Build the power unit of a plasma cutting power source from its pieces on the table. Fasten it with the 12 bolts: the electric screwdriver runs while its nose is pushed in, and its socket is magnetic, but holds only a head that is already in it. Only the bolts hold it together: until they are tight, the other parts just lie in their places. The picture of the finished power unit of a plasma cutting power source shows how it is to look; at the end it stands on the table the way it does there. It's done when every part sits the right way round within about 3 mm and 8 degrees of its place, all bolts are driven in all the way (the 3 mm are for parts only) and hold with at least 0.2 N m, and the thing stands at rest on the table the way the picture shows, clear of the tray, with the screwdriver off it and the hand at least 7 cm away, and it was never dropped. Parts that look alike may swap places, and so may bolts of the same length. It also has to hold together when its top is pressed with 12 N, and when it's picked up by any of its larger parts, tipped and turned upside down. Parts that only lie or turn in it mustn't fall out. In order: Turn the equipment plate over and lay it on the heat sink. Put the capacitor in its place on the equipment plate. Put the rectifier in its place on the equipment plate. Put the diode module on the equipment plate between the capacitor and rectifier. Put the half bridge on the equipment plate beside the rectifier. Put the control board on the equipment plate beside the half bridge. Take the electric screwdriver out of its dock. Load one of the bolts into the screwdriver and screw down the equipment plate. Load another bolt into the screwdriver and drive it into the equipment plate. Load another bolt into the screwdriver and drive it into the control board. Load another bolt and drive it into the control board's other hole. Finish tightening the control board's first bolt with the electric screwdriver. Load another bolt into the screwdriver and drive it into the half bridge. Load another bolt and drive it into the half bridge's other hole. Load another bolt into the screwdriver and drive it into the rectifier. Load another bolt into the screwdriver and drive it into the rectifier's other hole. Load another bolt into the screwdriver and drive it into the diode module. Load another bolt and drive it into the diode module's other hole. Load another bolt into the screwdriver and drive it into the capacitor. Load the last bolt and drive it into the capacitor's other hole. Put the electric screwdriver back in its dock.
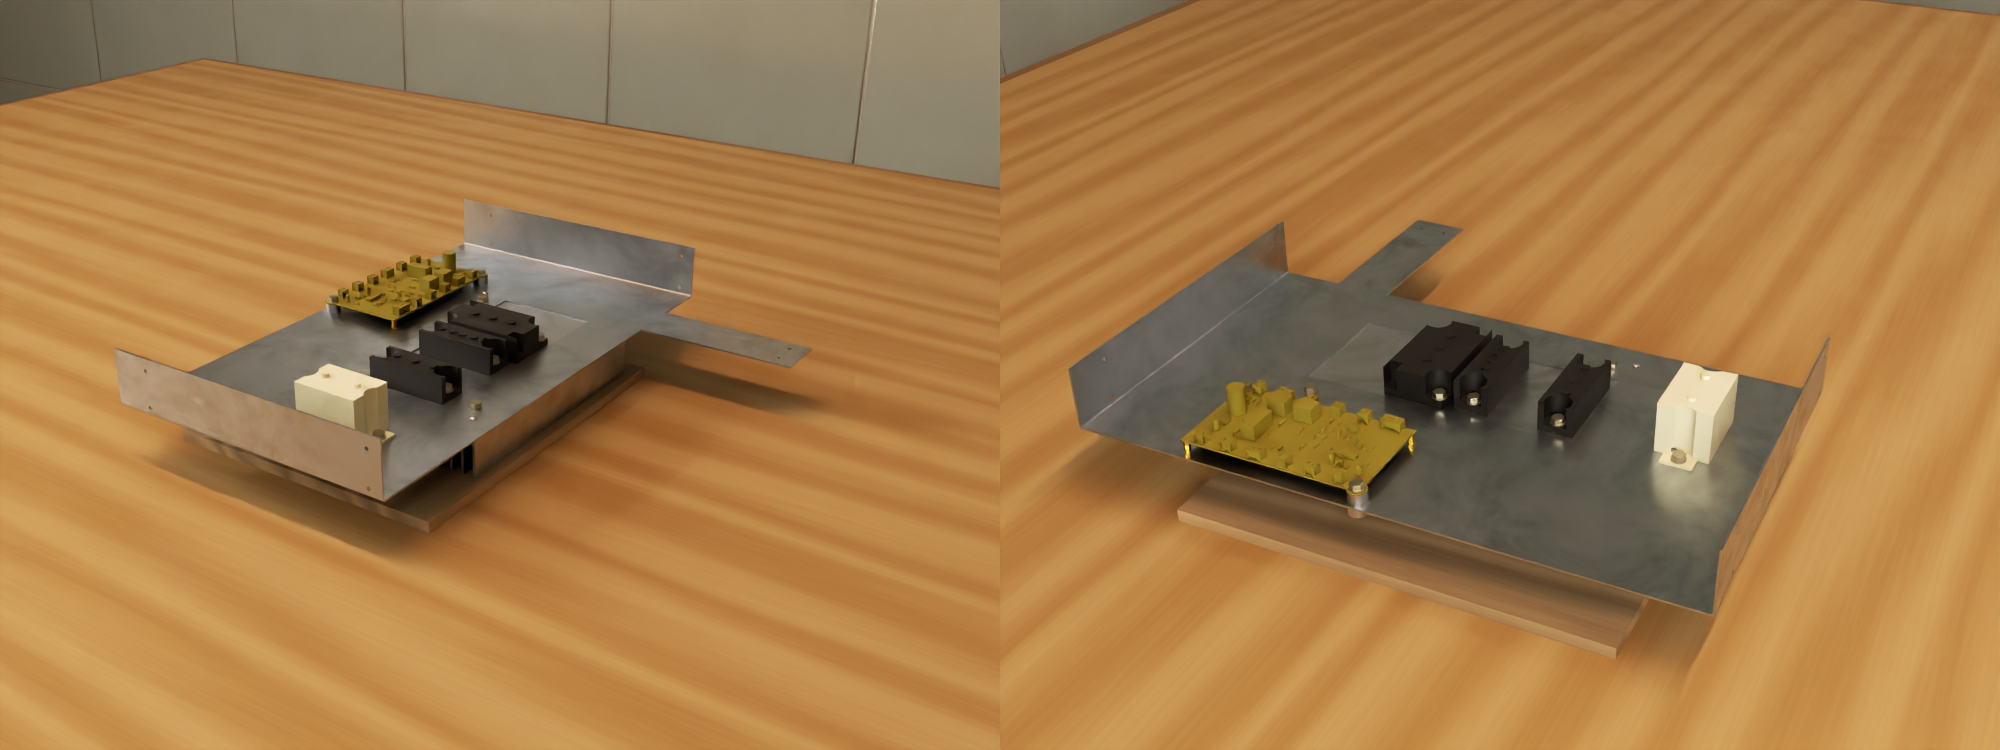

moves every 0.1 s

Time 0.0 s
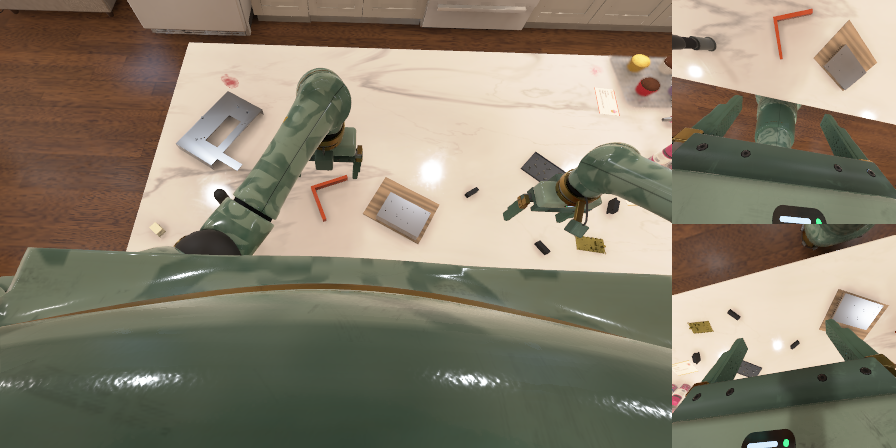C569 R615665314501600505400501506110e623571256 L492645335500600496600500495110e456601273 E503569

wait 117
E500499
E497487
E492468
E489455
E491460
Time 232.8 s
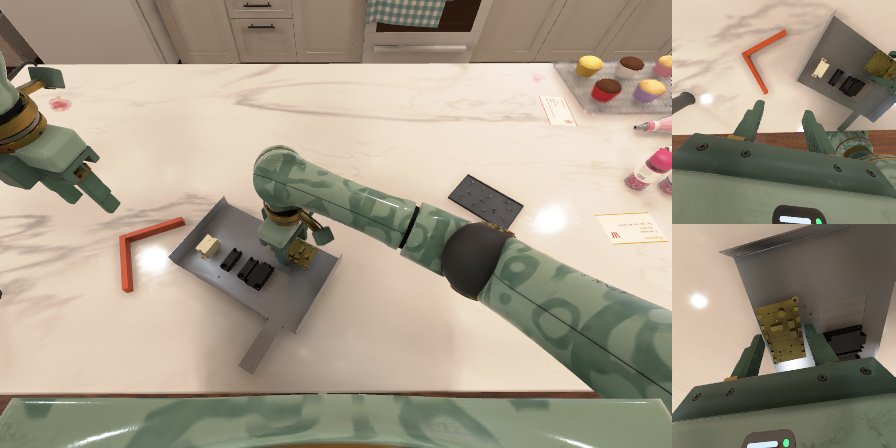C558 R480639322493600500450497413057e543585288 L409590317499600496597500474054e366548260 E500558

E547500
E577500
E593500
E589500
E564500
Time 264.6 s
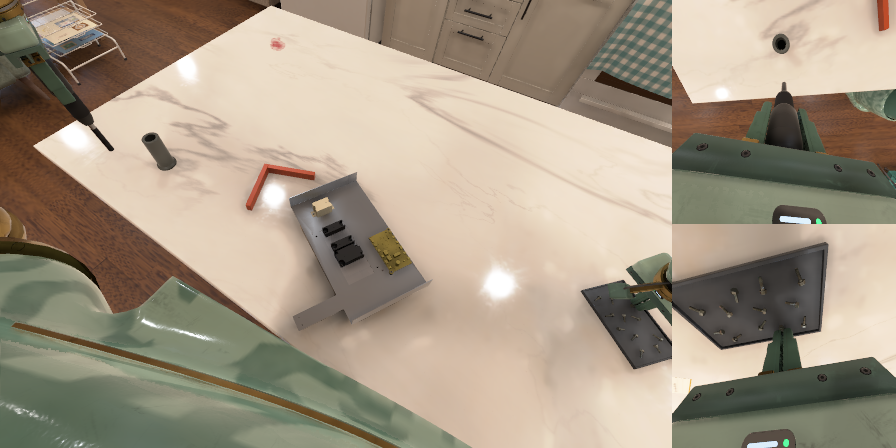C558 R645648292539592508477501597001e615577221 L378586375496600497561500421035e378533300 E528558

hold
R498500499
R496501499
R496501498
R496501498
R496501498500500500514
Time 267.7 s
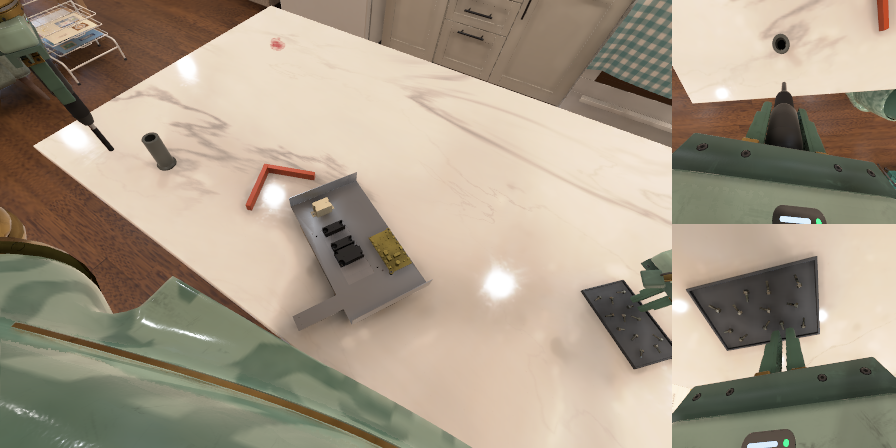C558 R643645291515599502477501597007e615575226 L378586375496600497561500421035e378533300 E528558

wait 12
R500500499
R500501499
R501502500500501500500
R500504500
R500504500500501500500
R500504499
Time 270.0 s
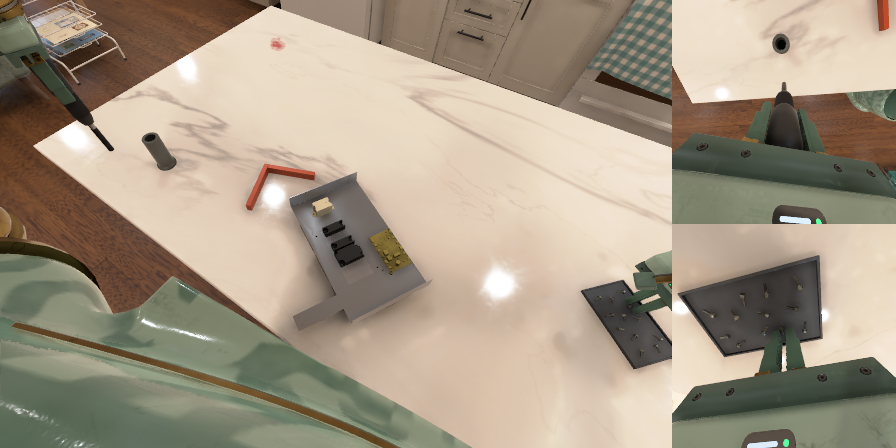C558 R643648291515599502479501598007e614576227 L378586375496600497561500421035e379533300 E528558

R500501500500500500493
hold
hold
hold
hold
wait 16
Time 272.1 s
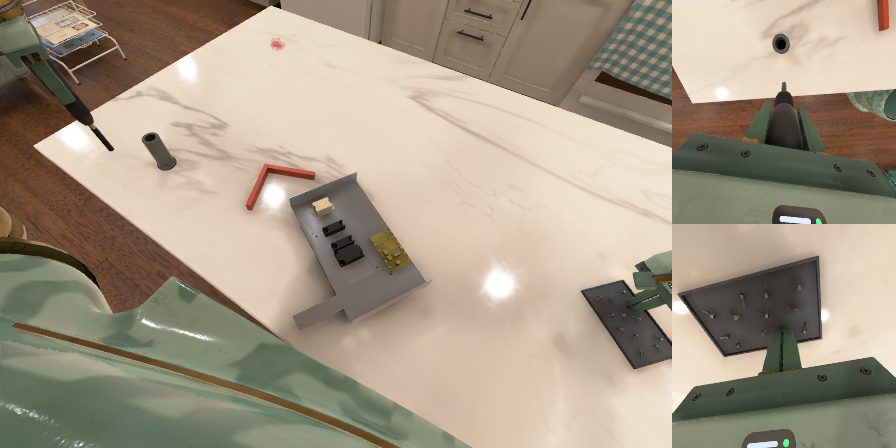C558 R643648291515599502479501598001e613576227 L378586375496600497561500421035e379533300 E528558

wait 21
R500500499 L503498499
R500497499 L509497497500501500500
R498492500501501501500 L518495493500503500500
R494486502503503502500 L529493488500504500500
R484481502506506505500 L539492484500505500500
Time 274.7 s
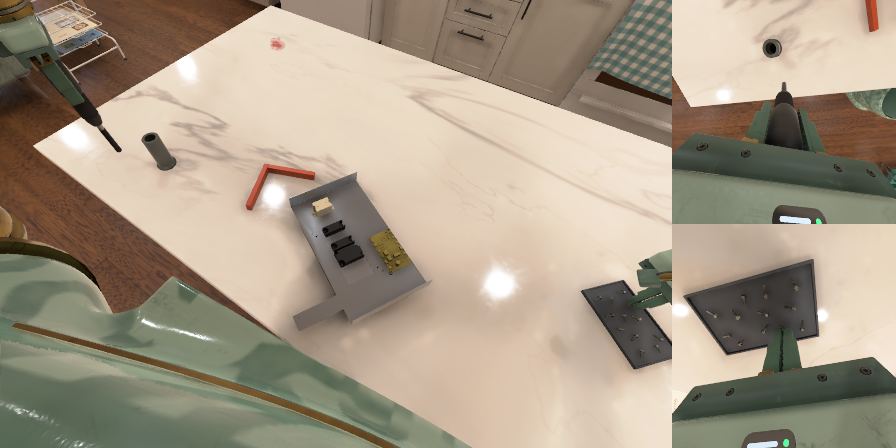C558 R642645292513599504481499598001e615575225 L385584372496600498558500419035e377531298 E528558

R471478502511511510500 L545492482500506499500
R460478503515515515500 L547492481499506499500
R452479504517518519500 L549491481499506499500
R449480506518520522500 L549491482500506499500
R448480507517520524500 L548492483500507499500
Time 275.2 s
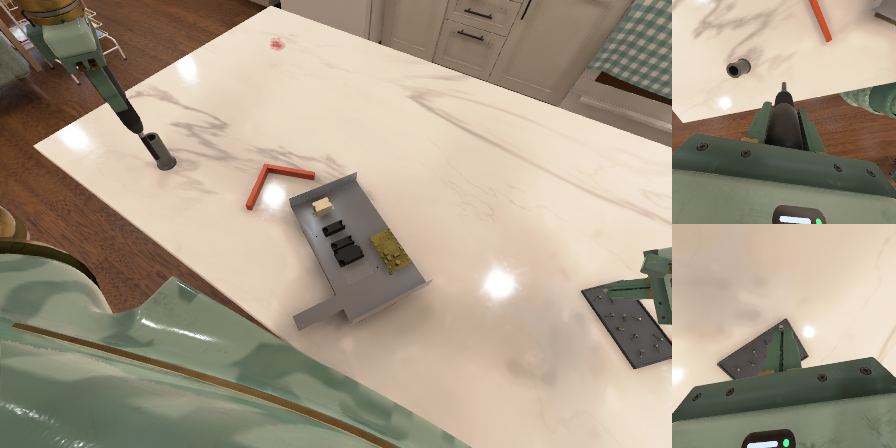C558 R620633294492595530514471595001e618576207 L411580363496600498549500413035e377529297 E528558

R447481507515519525500 L547493483499507500500
R447483507514517527500 L547493482499506500500
R447486507514516528500 L548494482500506499500
R448489506513515529500 L548494483500507499500
R446491505512514531500 L550494484500507500500
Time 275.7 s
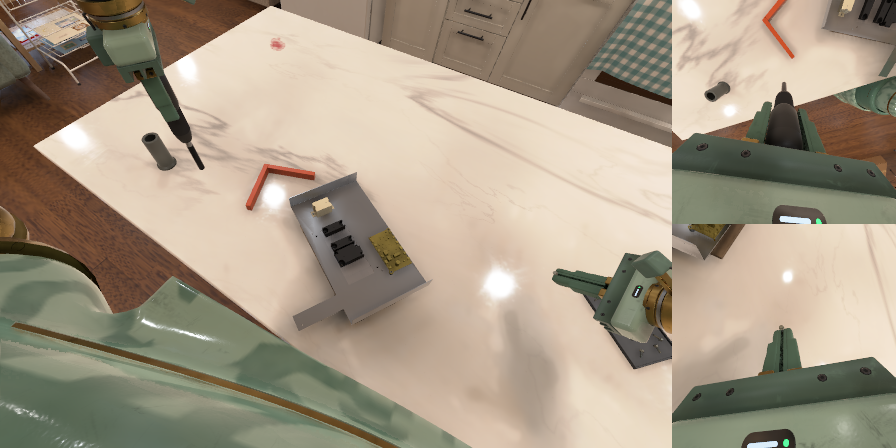C558 R591625298464572559558467575001e614582194 L437577353496600498538500407035e382537306 E528558

R446491505511512532500 L549495484500506500500e525520529
R449493504510510532500 L549497484500506499500
R454495502508508529500 L548496484499507499500
R462497500506506524500 L548496483499507499500
R474498500504504518500 L549496482500506499500e535500526
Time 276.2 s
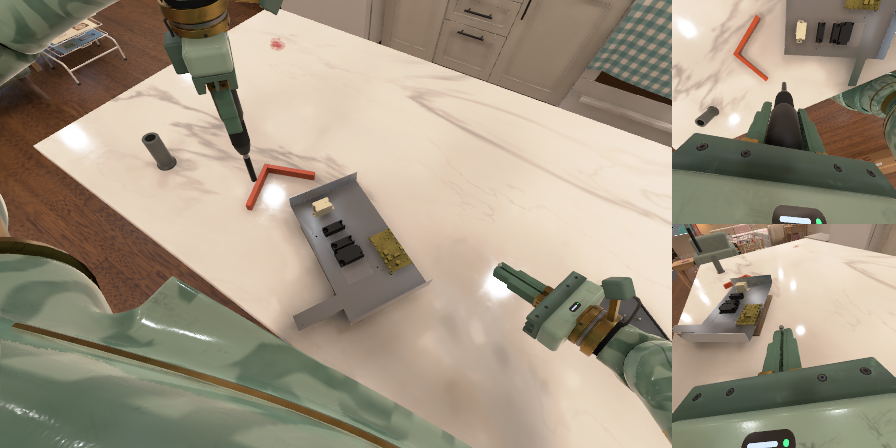C558 R566621300446536576581495559001e600595187 L464576344496600498526499403035e399546322 E528558

R487499500503502510500 L547497481500506500500
R495500500 L547497481500507500500e539493523
L548497482500507499500
L548497482500506499500
L548497482500506499500
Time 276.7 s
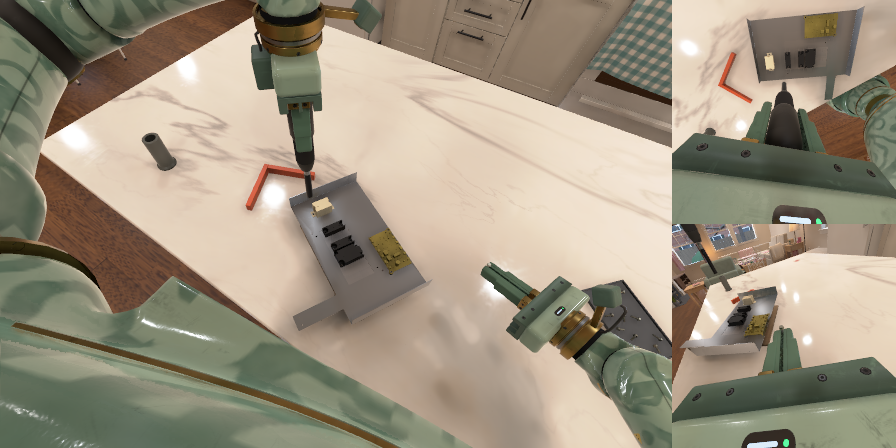C558 R563621300445529578582501557001e595599187 L491575334496600499514500401035e422543334 E528558

L547498482500506499500
L547499482500506499500e549502508
L547499484500506499500
L548499484499507499500
L549499482500507499500e551502498
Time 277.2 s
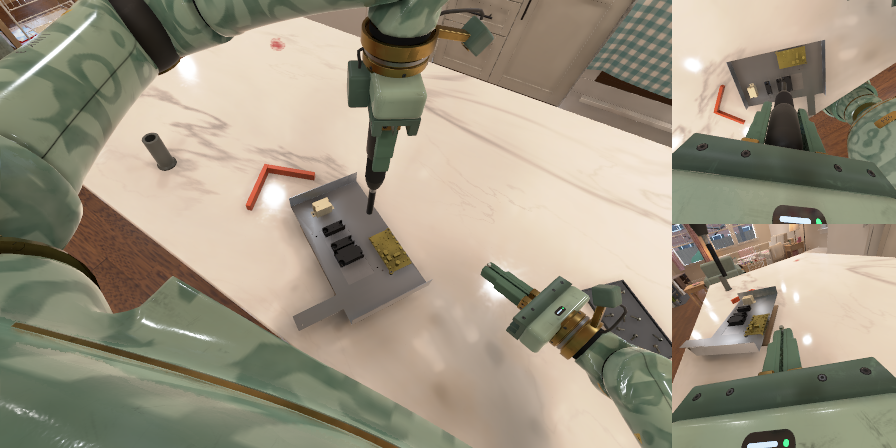C558 R563622300445529578582501557001e596599187 L517575324496600499502500400035e449542337 E528558

L548499482500506499500
L547500483500506499500
L548500483500506499500e547504486
L549500482500506499500
L549501482500506499500
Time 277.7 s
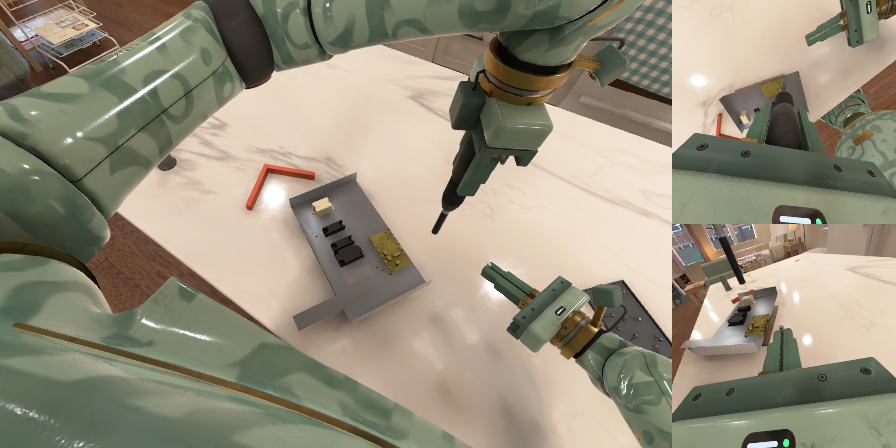C558 R563621300445529578582501558001e595599187 L543575314495600500490500400035e477543331 E528558

L548503483500506498500e545508476
L544505485500506498500
L535507488500505499500
L525509491500503499500
L514510495500502499500
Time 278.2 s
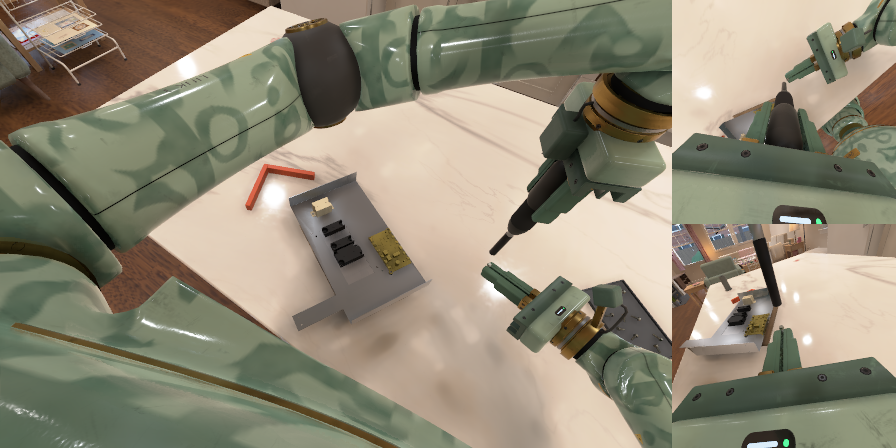C558 R563621300445529578582501558001e596598187 L565578306496600501481500402035e496546318 E528558

L505509499
L501507501e498503501
L500504501
hold
hold
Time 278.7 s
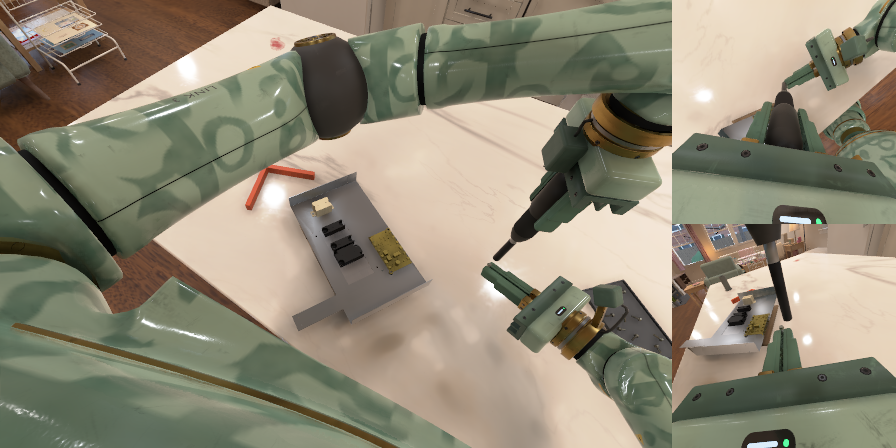C558 R563621300445529578582501558001e596598187 L566582306497600501480500402035e497547317 E528558

hold
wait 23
L499499499
hold
L498500498
L496500496500500501500
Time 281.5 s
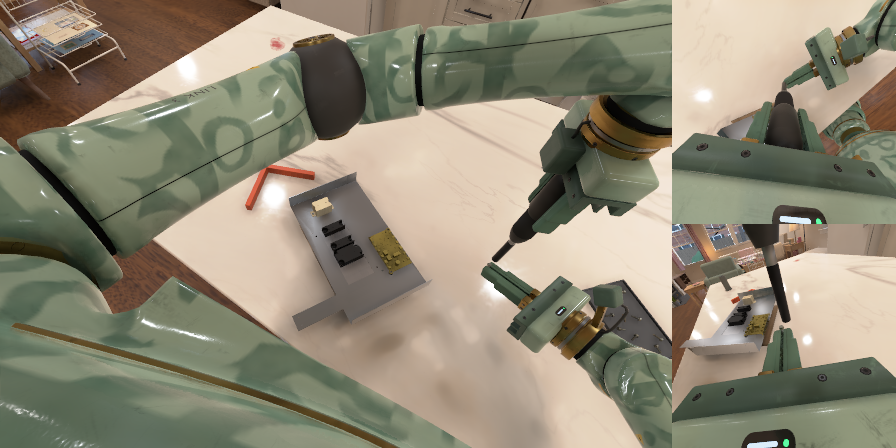C558 R563621300445529578582501558001e596598187 L566582306496600501480500402035e496548317 E528558

L496501495
L497501497
L498501498
L499500499
L499501499
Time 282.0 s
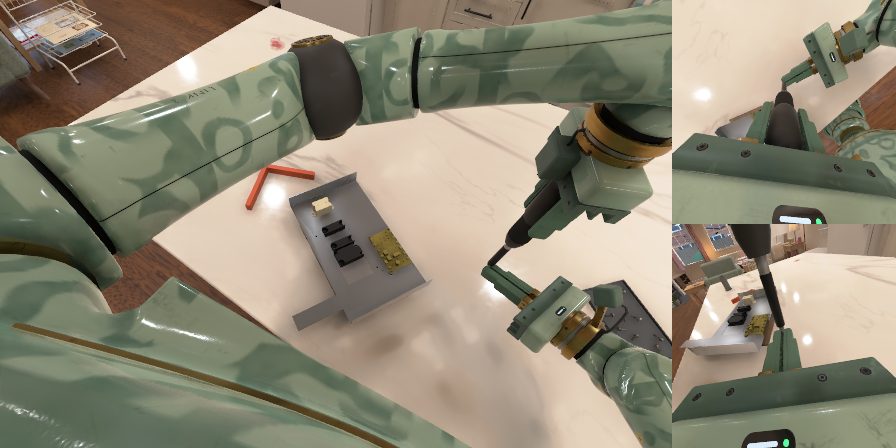C558 R563621300445529578582501558001e596598187 L565583304496600501480500402035e496548318 E528558

hold
L500500500
L500500500
hold
L499499499500500500500
hold
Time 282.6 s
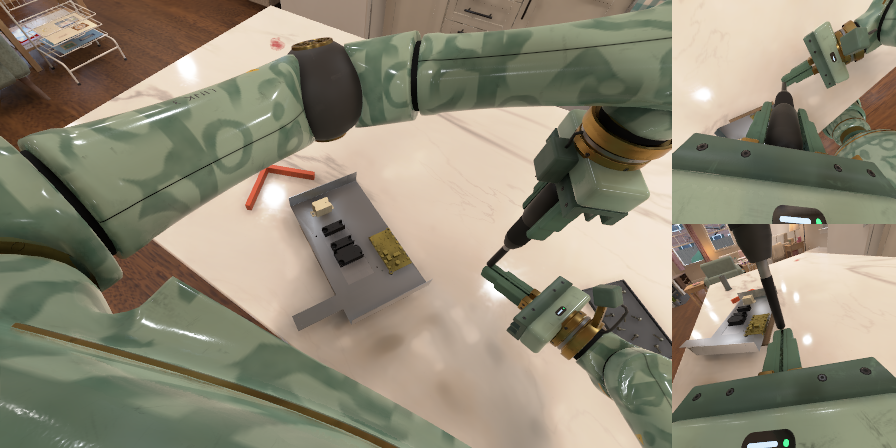C558 R563621300445529578582501558001e596598187 L565584304496600501480500402035e496549318 E528558

hold
hold
Le496463508
hold
hold
L500500500
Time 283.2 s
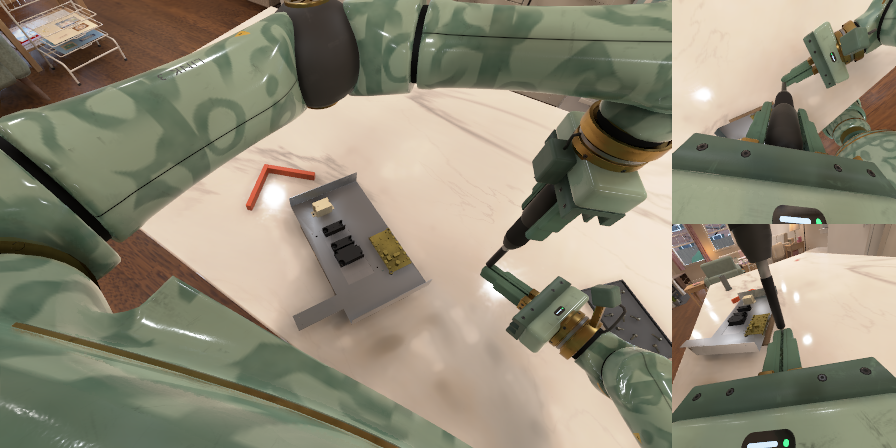C558 R563622300445529578582501558001e596599187 L565584305496600501480500402035e495540320 E528558

hold
hold
L499499499
hold
hold
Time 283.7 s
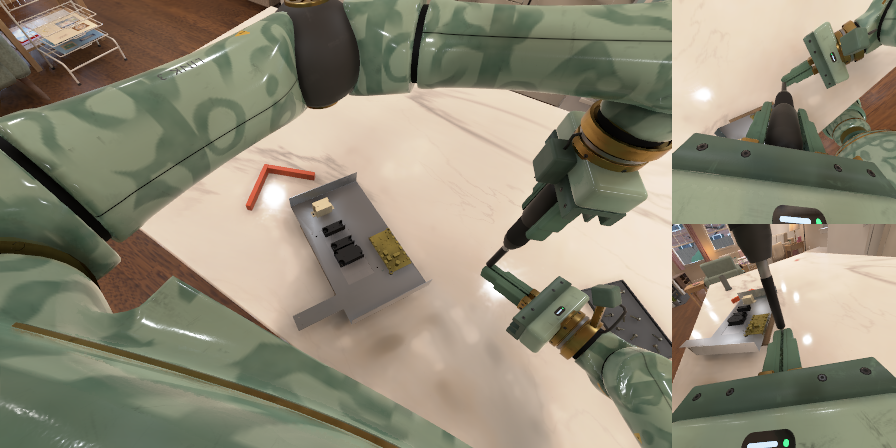C558 R563622300445529578582501558001e595599187 L565584305496600501480500402035e494540320 E528558

hold
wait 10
L500499500500498500500
L500499500500489500500
L500499500500480500500
L499499500500476500500
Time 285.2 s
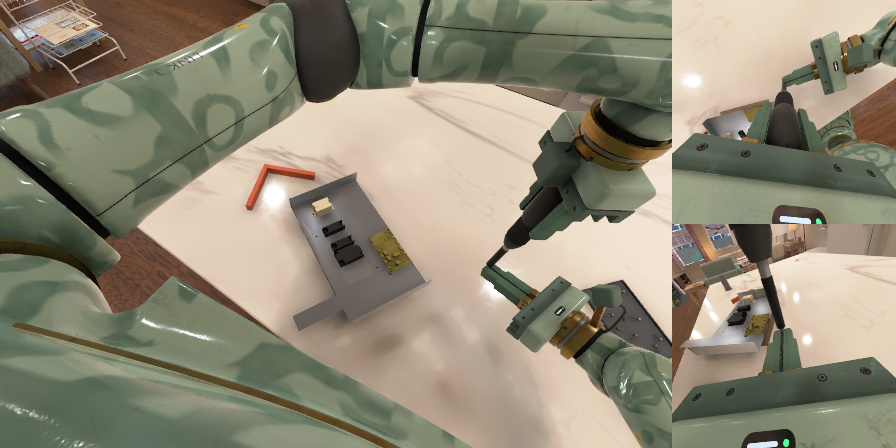C558 R563622300445529578582501558001e595599187 L564584305495600500501500400035e494538320 E528558

L499499500500476500500
L500499500500476500500
L500499500500476500500
L499500499501476500500
L499500499501476500500
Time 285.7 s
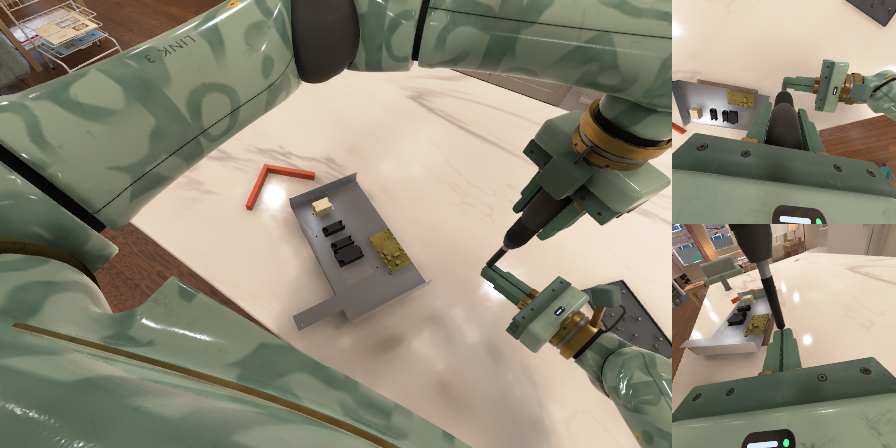C558 R563622300445529578582501558001e595599187 L563585305496600498545500411035e494534320 E528558

L499499500500476500500
L500499500500477500500
L500499500500477500500
L500498500500476500500
L499498500500476500500e499495501
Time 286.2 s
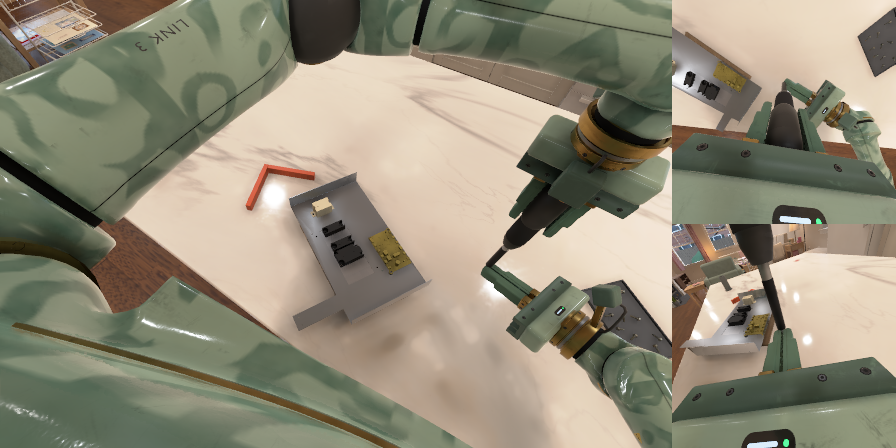C558 R563621300445529578582501558001e595598187 L562585305497600496580500440035e494529320 E528558

L499498500501476499500
L499498500501477500500
L499497500500479500500
L499499499501487500500
hold
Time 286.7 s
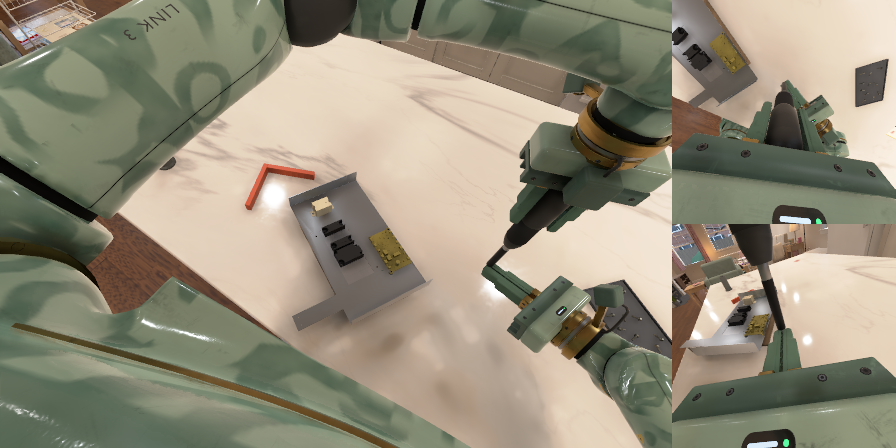C558 R563621300445529578582501558001e596598187 L561584303499600495595500470035e493526320 E528558

L500500500
hold
hold
hold
hold
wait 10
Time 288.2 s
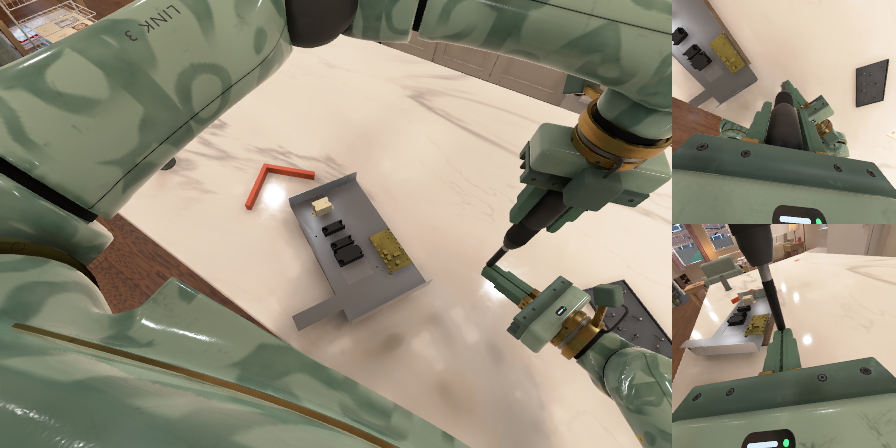C558 R563621300445529578582501557001e596598187 L561584303499600495595500470035e493526320 E528558

hold
hold
hold
hold
hold
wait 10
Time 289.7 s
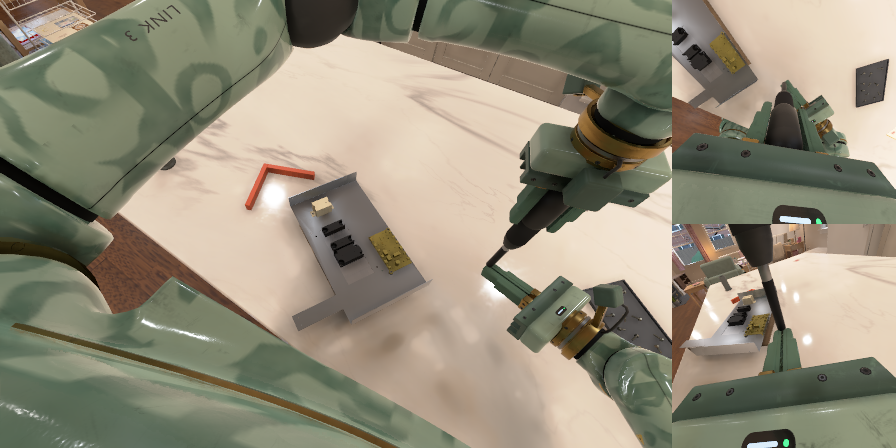C558 R563621300445529578582501557001e596598186 L561584303499600495595500470035e493526320 E528558

hold
hold
hold
hold
hold
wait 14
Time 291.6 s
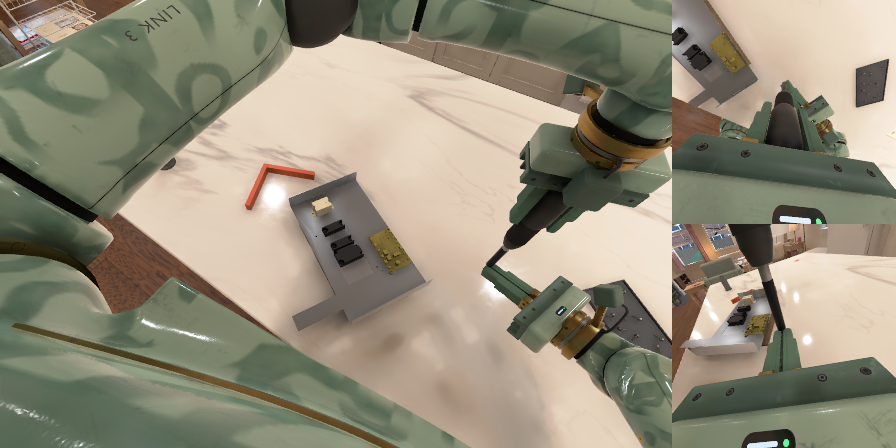C558 R563621300445529578582501557001e596598186 L561584303499600495595500470035e493526320 E528558

hold
hold
hold
hold
hold
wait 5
